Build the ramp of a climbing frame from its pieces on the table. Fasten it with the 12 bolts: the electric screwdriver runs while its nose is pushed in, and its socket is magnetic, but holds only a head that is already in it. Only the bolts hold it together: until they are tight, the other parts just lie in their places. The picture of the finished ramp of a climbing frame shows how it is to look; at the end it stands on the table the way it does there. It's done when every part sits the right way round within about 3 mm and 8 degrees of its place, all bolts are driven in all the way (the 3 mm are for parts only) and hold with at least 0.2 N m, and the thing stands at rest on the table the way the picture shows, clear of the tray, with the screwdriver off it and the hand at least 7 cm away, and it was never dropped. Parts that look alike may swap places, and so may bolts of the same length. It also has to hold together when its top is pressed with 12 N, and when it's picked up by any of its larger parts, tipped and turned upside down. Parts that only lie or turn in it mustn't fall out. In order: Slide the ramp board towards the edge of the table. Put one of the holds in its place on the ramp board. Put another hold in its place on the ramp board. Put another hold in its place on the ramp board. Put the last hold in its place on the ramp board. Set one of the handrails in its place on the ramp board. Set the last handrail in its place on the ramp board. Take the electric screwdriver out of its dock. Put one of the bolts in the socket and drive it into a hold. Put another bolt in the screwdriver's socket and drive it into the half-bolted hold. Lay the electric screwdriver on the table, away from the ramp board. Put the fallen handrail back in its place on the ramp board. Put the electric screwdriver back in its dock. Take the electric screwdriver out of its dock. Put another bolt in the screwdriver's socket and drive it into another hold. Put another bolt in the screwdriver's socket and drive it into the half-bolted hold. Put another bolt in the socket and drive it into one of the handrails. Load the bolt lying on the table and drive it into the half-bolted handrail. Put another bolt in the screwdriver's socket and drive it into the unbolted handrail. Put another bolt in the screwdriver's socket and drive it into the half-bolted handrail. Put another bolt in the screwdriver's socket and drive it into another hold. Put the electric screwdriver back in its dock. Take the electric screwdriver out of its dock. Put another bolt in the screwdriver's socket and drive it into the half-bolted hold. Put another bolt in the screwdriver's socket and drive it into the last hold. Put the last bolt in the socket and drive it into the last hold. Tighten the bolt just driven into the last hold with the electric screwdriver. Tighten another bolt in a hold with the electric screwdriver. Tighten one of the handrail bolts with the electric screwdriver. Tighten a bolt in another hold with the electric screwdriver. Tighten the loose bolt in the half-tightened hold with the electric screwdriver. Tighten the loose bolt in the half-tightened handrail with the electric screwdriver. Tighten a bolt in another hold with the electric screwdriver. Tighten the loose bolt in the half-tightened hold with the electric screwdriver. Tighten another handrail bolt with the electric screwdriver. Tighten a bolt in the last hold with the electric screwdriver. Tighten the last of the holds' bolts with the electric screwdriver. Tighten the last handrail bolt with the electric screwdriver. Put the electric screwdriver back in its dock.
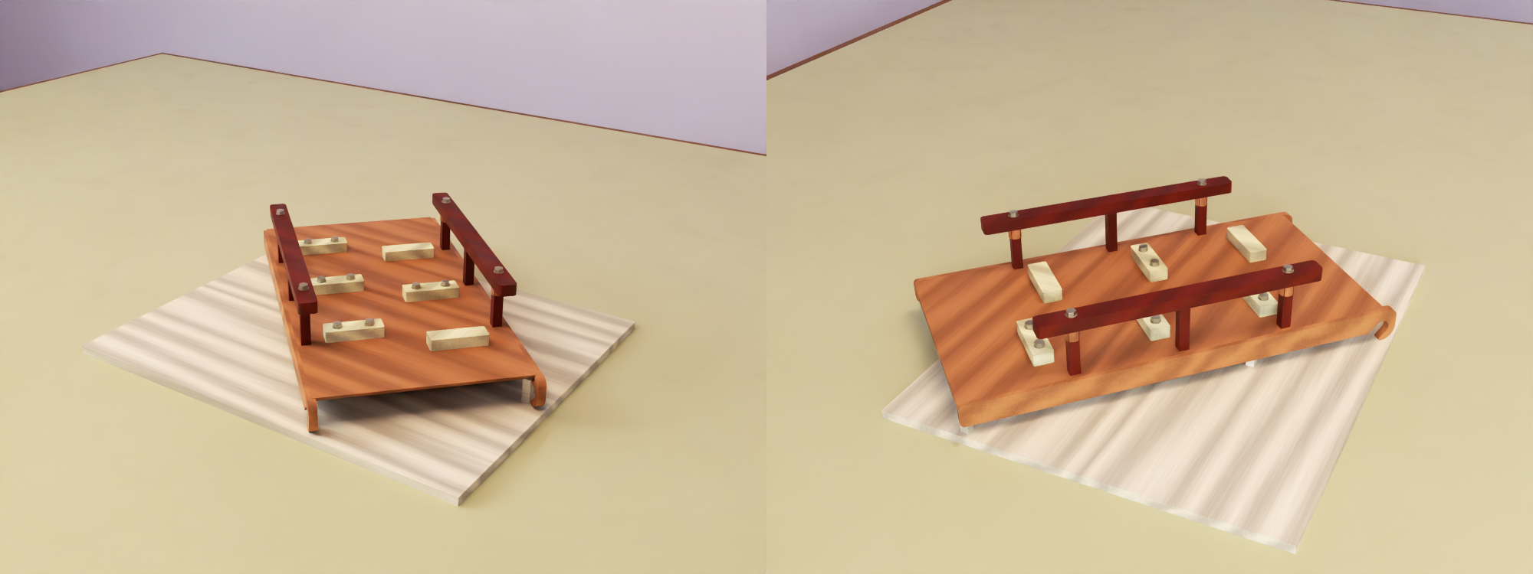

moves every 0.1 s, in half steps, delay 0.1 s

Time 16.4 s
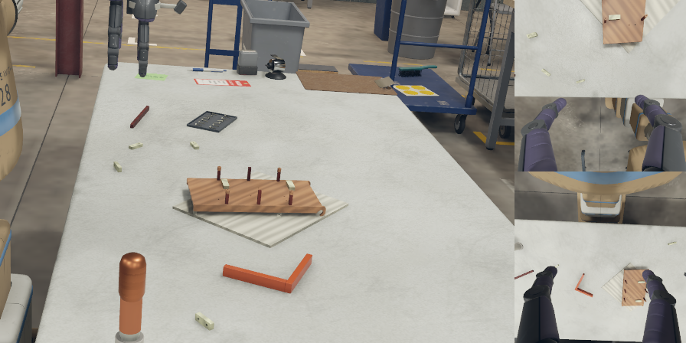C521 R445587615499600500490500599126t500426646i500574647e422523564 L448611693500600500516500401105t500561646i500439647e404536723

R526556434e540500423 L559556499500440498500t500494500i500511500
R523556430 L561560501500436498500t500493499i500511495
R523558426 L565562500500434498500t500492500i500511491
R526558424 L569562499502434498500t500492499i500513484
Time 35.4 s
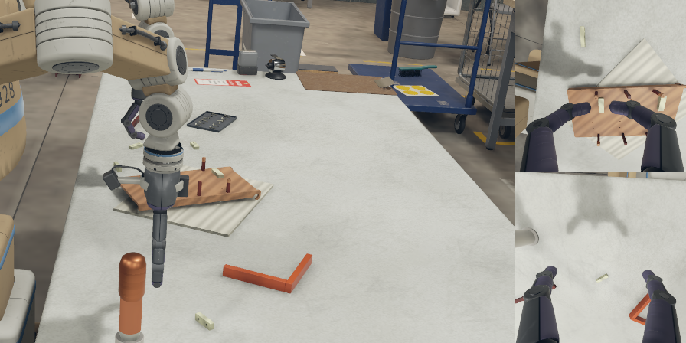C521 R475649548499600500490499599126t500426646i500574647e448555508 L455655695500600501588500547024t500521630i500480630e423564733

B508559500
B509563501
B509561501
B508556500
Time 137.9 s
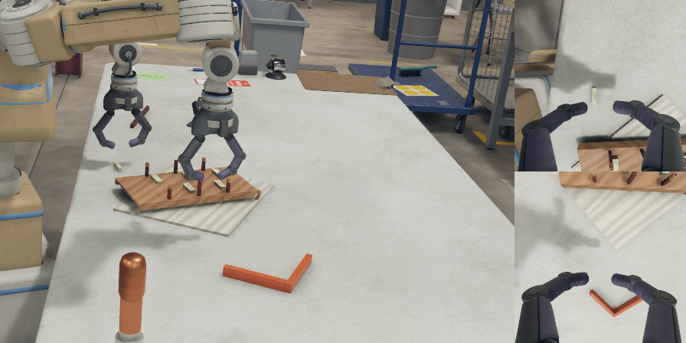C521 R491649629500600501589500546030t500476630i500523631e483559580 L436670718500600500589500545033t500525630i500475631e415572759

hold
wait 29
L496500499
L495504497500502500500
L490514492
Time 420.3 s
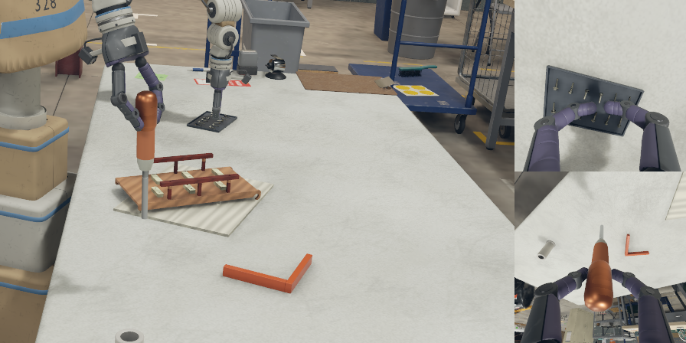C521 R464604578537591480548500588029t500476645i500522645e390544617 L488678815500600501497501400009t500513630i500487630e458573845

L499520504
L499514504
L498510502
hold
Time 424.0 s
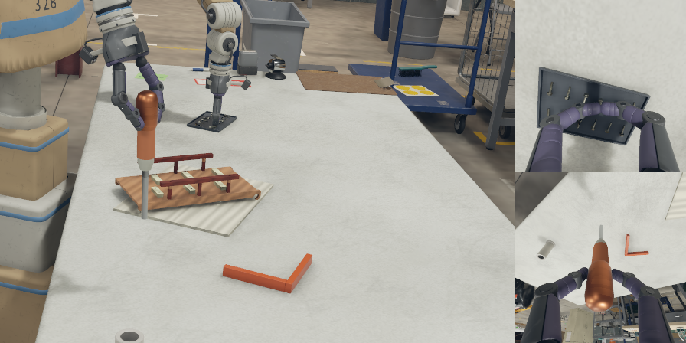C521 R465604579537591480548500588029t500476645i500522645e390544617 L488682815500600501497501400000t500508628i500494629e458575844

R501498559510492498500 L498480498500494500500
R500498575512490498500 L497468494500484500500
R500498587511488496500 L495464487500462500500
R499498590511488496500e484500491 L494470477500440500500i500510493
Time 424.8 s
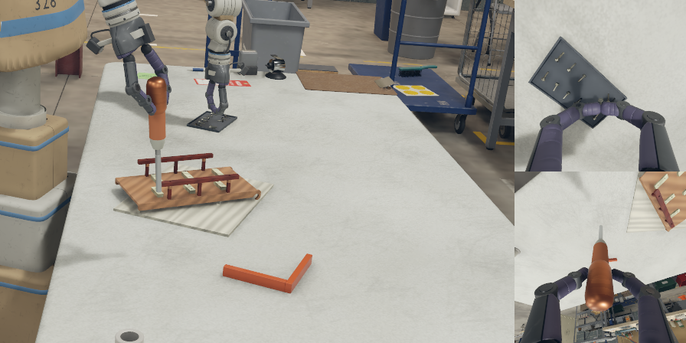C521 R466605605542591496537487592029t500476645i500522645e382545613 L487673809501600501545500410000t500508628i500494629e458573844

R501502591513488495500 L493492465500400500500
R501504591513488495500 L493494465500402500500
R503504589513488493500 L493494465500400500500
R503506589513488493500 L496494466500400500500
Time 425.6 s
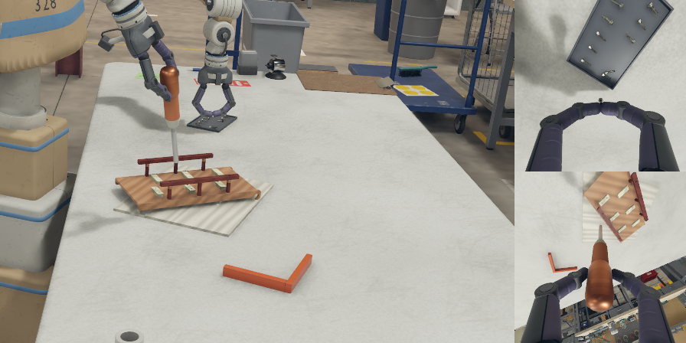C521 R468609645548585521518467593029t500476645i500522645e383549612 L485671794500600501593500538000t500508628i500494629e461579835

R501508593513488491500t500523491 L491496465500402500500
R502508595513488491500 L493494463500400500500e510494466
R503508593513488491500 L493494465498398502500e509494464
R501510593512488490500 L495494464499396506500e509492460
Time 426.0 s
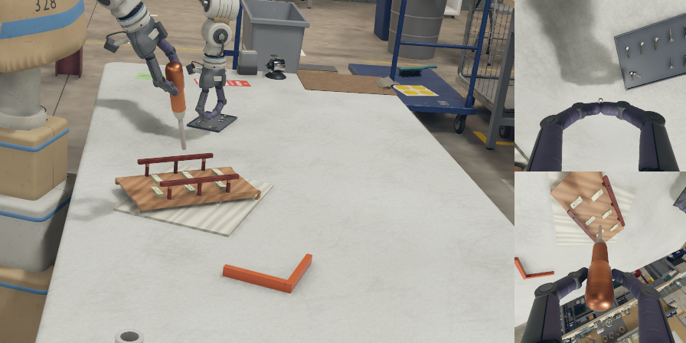C521 R469611664551580531508459591029t500476645i500522645e387552613 L484670786500600500547500588000t500508628i500494629e463578829

R499510592514490489500 L494496467499396515500e507492460
R499510590512490490500 L494496467496396521500
R501508591512490490500 L496494466489390529500
R503508591512490490500 L496496468484390536500
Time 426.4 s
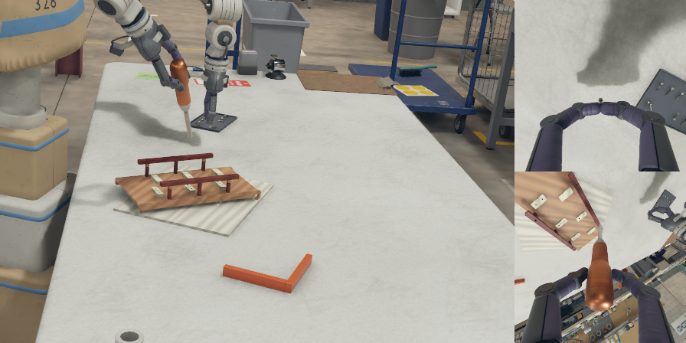C521 R470614683553574542499452587029t500476645i500522645e394555615 L483670779492600497475501597000t500508628i500494629e464577822

R501508593512490490500 L496498470476388537500
R501510593512490488500e542528529 L494498469470390536500e479544559
R503512589512492488500 L490496471465402531500
R502514587512492488500 L490496471462416527500
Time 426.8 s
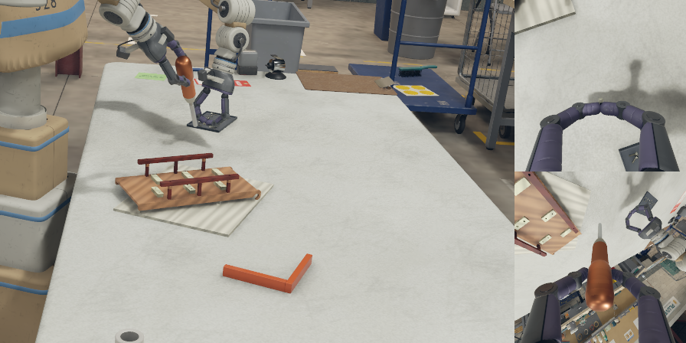C521 R471617702555566551489445583029t500476645i500522645e403560621 L482670771479593470414497550000t500508628i500494629e461585828

R501516581510492490500 L492496471460440526500
R502520573509494492500e535536536 L494498471460462524500
R503524557507496493500 L496498470463480517500e478538510
R504526544 L496498476468490514500
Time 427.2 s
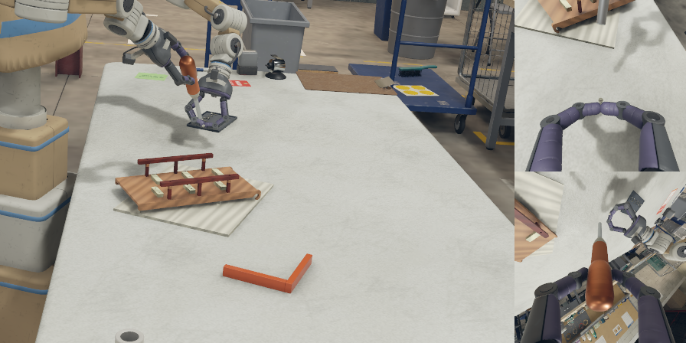C521 R472620717556559558482441579029t500476645i500522645e411568628 L481669765483580442401487511000t500508628i500494629e454594840

R501530528e519528523 L493500485478496510500
R503514518 L496492491489498504500t500495497i500510493
R498512509 L495498495
R497504505 L495496497498500498500
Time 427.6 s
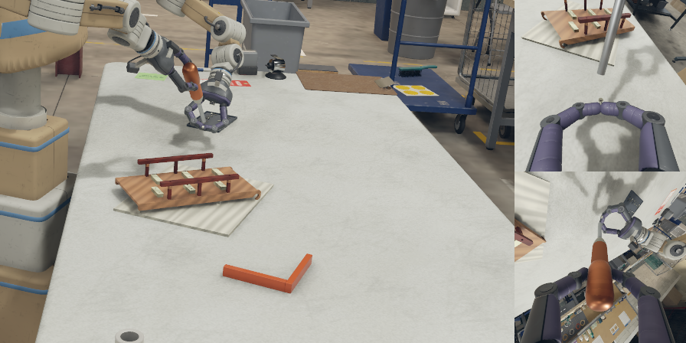C521 R474626726557557559479440577029t500476645i500522645e415573633 L480669760481565426403479507000t500508628i500494629e452600841

R496500501502500500500 L496498499
hold
R498496498
hold
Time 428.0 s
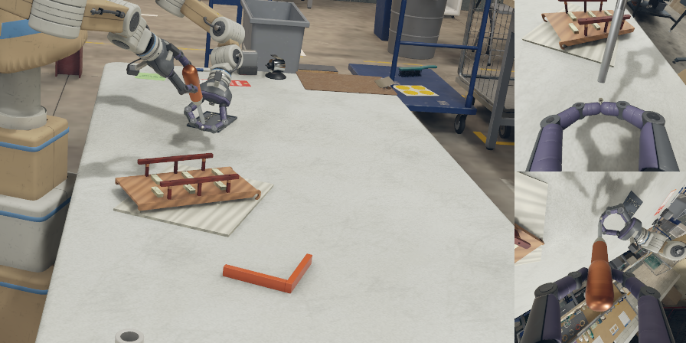C521 R473627727557556560479439577029t500476645i500522645e415574633 L480669760481564426402479507000t500508628i500494629e452600841

hold
hold
hold
hold
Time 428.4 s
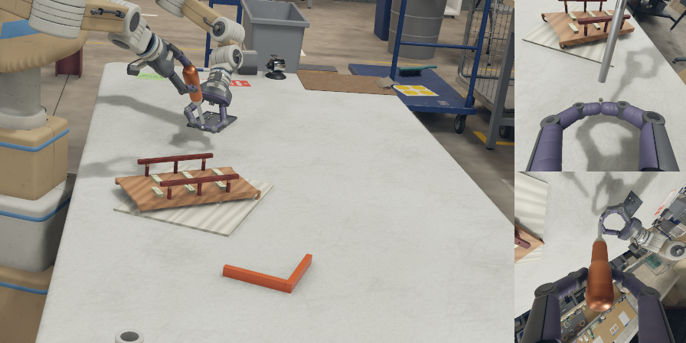C521 R473627727557556560479439577029t500476645i500522645e415574633 L480669760481564426402479507000t500508628i500494629e452600841

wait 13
Li500510492
hold
hold
hold
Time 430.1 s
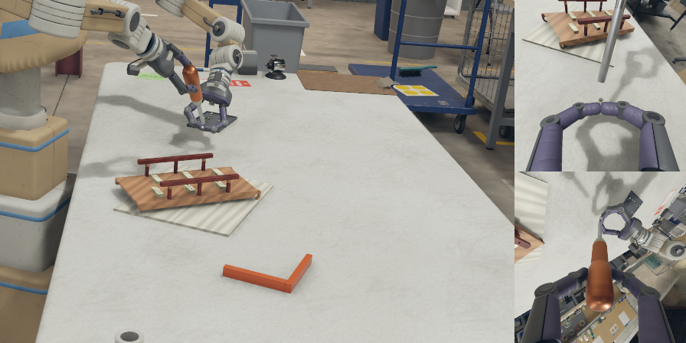C521 R473627727557556560479440577029t500476645i500522645e415574633 L480669760481564426402479507000t500508628i500494629e452600841

hold
hold
hold
hold
hold
hold
hold
hold
hold
hold
Lt500495498
hold
hold
Li500511492
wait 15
L498496498
L499492496
L500488492
L499484486
L501480482
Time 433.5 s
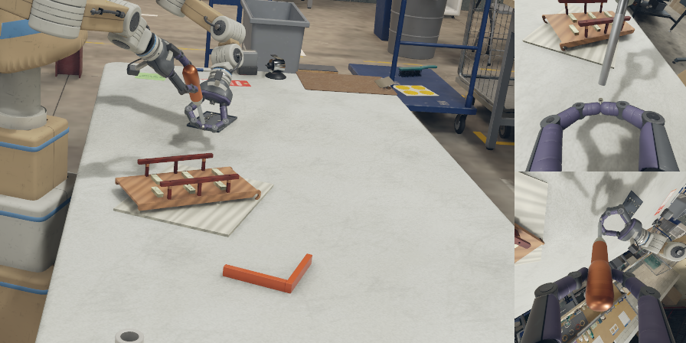C521 R473627727557556560479440577029t500476645i500522645e415574633 L481668759481564426402479507000t500507628i500494629e452600841

L499482484
L500484488
L497486493
L497488494
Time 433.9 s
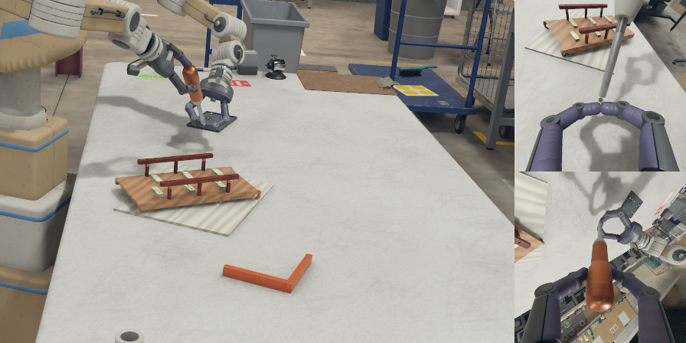C521 R473627727557556560479439577029t500476645i500522645e415574633 L481665756481564426402479507000t500507628i500494629e453599840

hold
hold
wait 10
L498496498500500498500i500511491
L498496498499502496500
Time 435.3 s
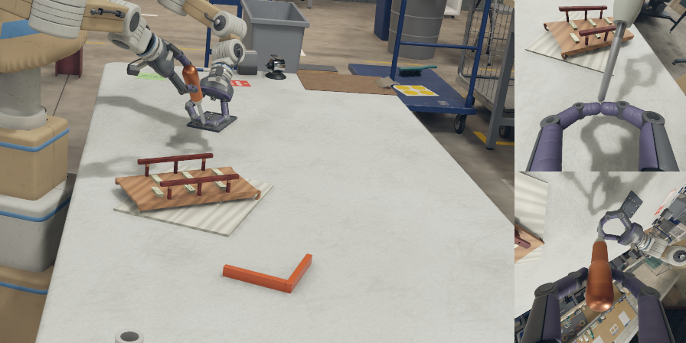C521 R473627727557556560479439577029t500476645i500522645e415574633 L481664756481564426402479507000t500507628i500494629e453599840

L498496498498508490500t500496498
L498496498497512486500
L498496498497514482500
L498496498495516483500
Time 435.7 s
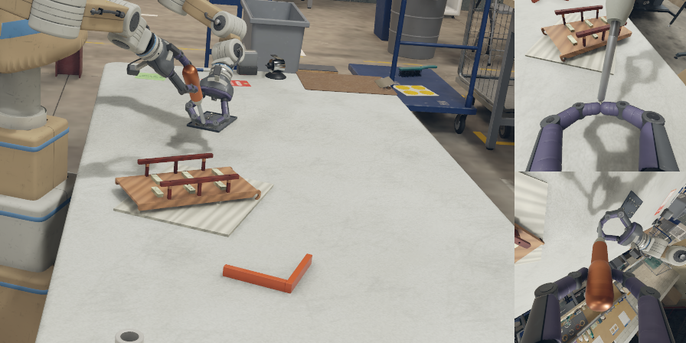C521 R473627727557556560479439577029t500476645i500522645e415574633 L481664755481565426402486513000t500507628i500494629e453598840

L498496498495516483500
L498498498497514484500
L498496498498510488500
L498496498499504494500
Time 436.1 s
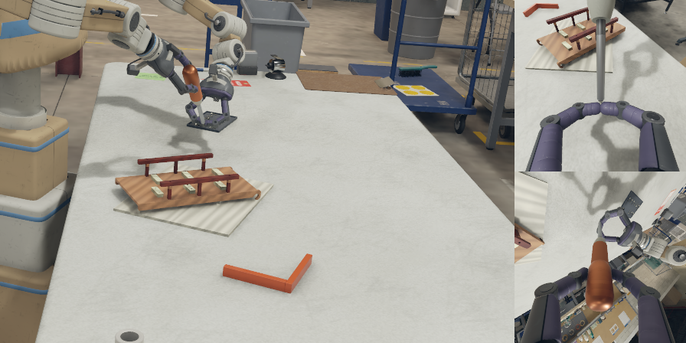C521 R473627727557556560479439577029t500476645i500522645e415574633 L481664755481564426403497523000t500508628i500494629e454598839

L498496498499502496500
hold
L498496498500500500500
hold
hold
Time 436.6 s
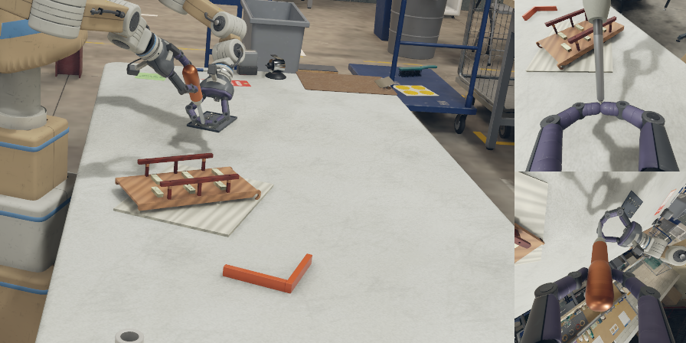C521 R473627727557556560479439577029t500476645i500522645e415574633 L481664755481564426403500525000t500508628i500494629e454598839

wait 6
L498494498
R498496500501504504500
R498496500502510510500
R500494502506520521500
R503494504508528529500
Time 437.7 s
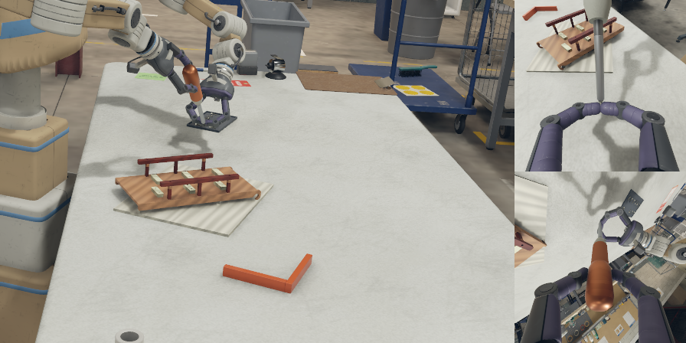C521 R474627727557559558486438577029t500476645i500522645e416573634 L481664755481564426403500525000t500508628i500494629e454597839

R504496501509532535500 L496496501
R504496501509534535500
R502496498509534535500e522468539
R500494498509534535500 Le503496493
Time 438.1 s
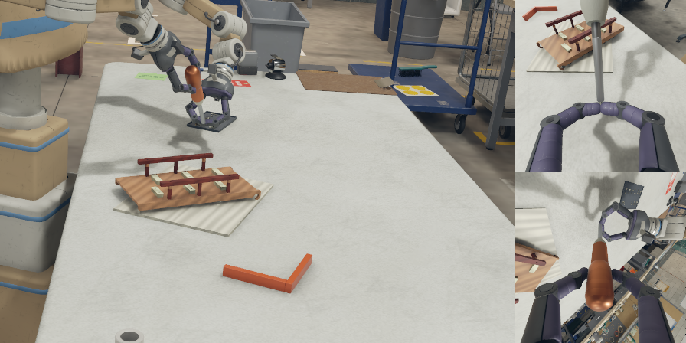C521 R475627727554569549518434573029t500476645i500522645e420569640 L481664755481564426403500525000t500507628i500494629e454597840

R499496496509534537500
R500492498511534535500
R495502497509534535500 L494502499
R498496498510536533500
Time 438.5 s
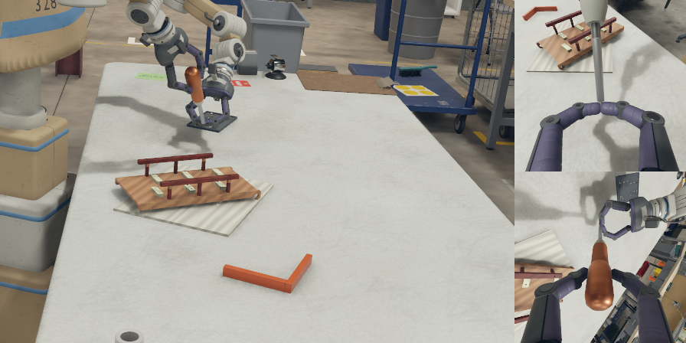C521 R475628727546578542551438560029t500476645i500521645e423563647 L481664755481564426403500525000t500507628i500494629e454597840

R498496498510536533500
R498496498510532531500
R498496498506524523500
R498496498505514513500
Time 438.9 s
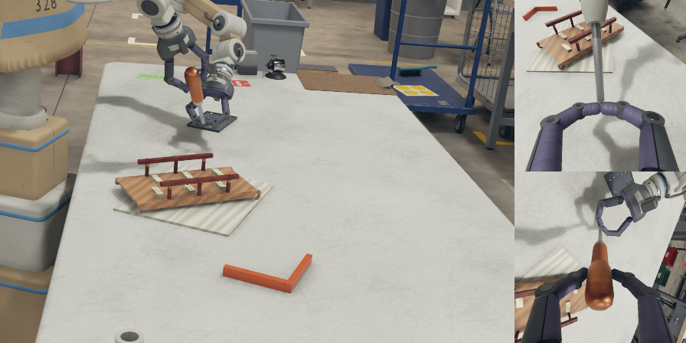C521 R475628726537585538576449541029t500476645i500522645e425562652 L481664755481564426403500525000t500508628i500494629e454597840

R496496499503506506500
R496496499
hold
L498496498
hold
L498498498
hold
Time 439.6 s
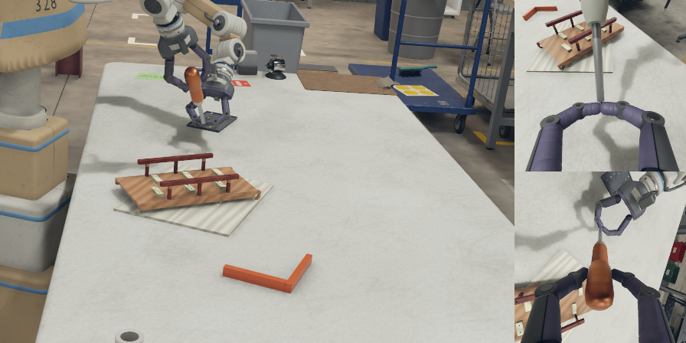C521 R475628726535586537579452537029t500476645i500522645e426562653 L481664755481564426403500525000t500507628i500494629e454597840

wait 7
L498498500
hold
hold
hold
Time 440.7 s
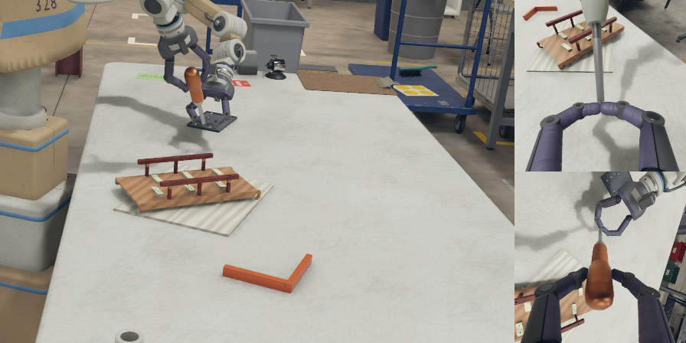C521 R475628726535586538579452537029t500476645i500522645e426562653 L482664755481564426403500525000t500507628i500494629e454597839

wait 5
L496496499
L496494499
hold
L498496498t500498499i500506495
Lt500499500i500501500
Lt500502500i500498500
Lt500505500i500495500
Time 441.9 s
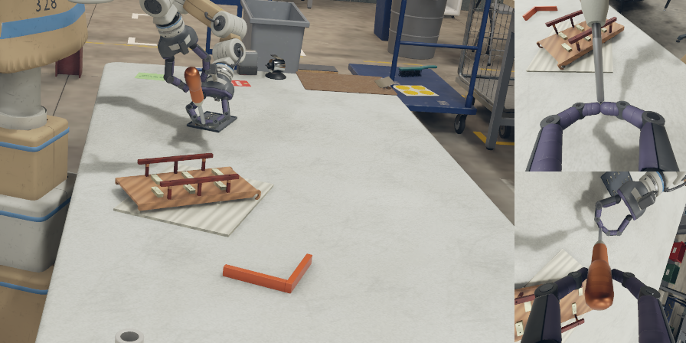C521 R475628726535586537579452537029t500476645i500522645e426562653 L482664755481564426403500525000t500508628i500494629e454597839

Lt500507500i500492500
Lt500505501i500493501
Lt500503501
Li500498501
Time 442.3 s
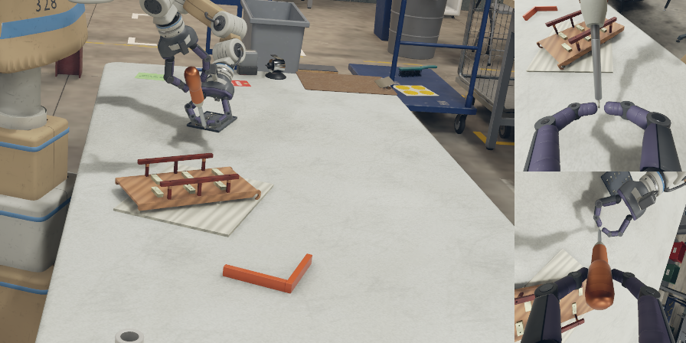C521 R475628726535586537579452537029t500476645i500522645e426562653 L482664755481564426403500525010t500514629i500488629e454597839

Lt500501501
Li500499501
hold
hold
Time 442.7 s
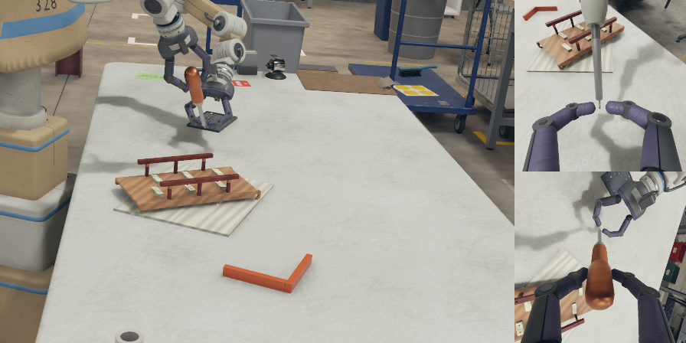C521 R475628726535586537579452537029t500476645i500522645e426562653 L482664755481564426403500525013t500515630i500486630e454597839

hold
hold
hold
hold
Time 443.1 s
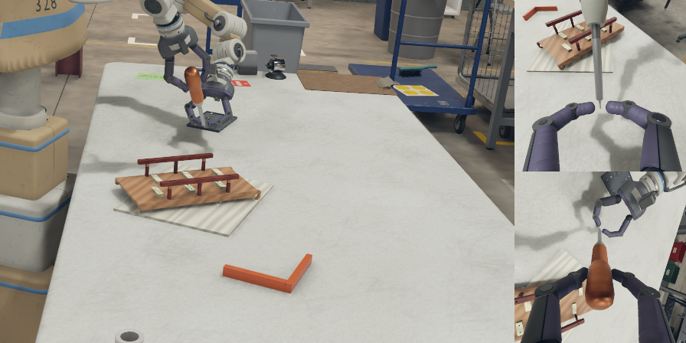C521 R475628726535586537579452537029t500476645i500522645e426562653 L482664755481564426403500525014t500516630i500485631e454597839

hold
hold
hold
hold
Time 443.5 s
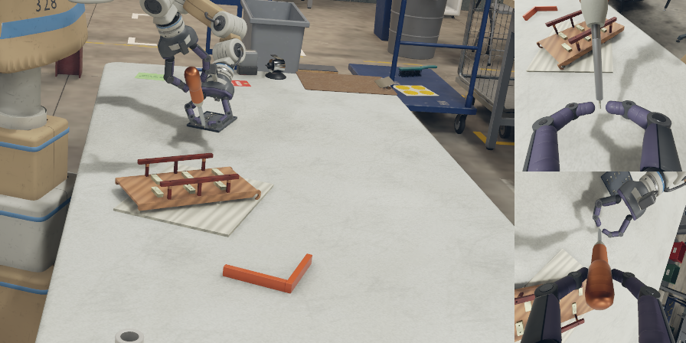C521 R475628726535586537579452537029t500476645i500522645e426562653 L482664755481564426403500525014t500516630i500485631e454597839

hold
hold
hold
hold
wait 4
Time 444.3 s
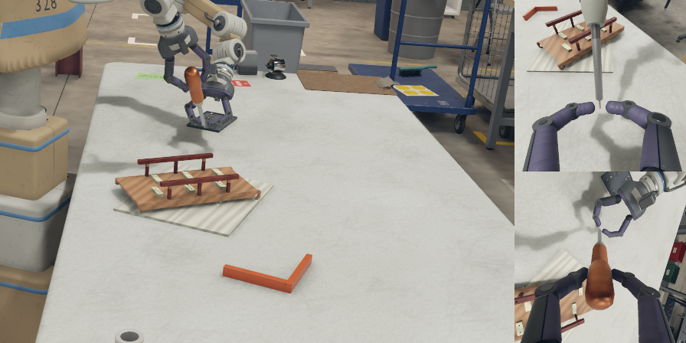C521 R475628726535586537579452537029t500476645i500522645e426562653 L482664755481564426403500525014t500516630i500485631e454597839

hold
hold
hold
hold
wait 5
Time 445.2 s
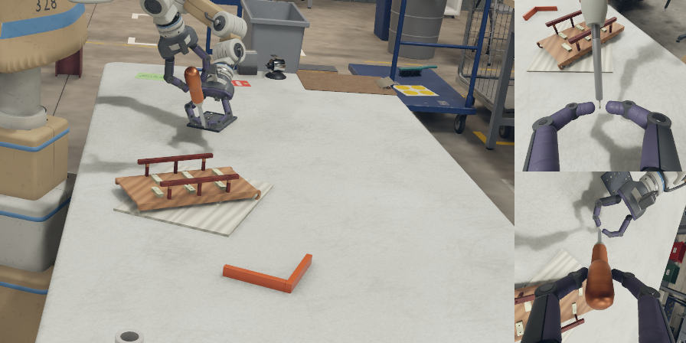C521 R475628726535586537579452537029t500476645i500522645e426562653 L482664755481564426403500525014t500516630i500485631e454597839

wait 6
L496496501
L496492503
R495492497 L500486510
R494486491 L501480518
